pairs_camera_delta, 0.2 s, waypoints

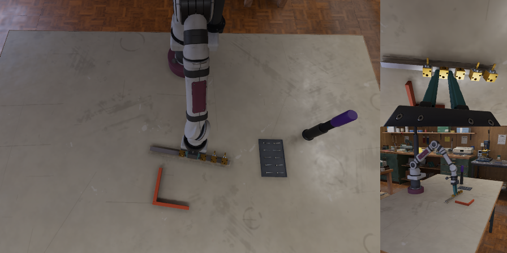R 9 110 743, -4 43 90, 98 18 -4, 20. Camera 781, 1 -30 -95

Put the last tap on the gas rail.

position x=+0 y=+0 z=+2 grip=-20
